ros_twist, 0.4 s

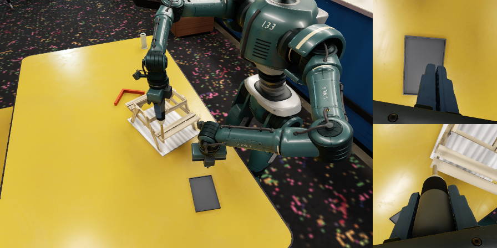R 501 26 262, 0 0 -100, -58 -81 0, 36. L 398 238 152, -11 -19 -98, -94 34 4, 2. Base. Camera 667 712 885, -26 -66 -70, -93 37 0

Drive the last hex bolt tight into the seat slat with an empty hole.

right_twist: {linear: {x: 0.000, y: 0.000, z: 0.000}, angular: {x: 0.00, y: 0.00, z: 0.00}}
right_gripper: {position: 0.000}
left_twist: {linear: {x: 0.019, y: -0.001, z: 0.086}, angular: {x: 0.03, y: 0.39, z: 1.26}}
left_gripper: {position: 0.000}
cmd_vel: {linear: {x: 0.000, y: 0.000}, angular: {z: 0.000}}
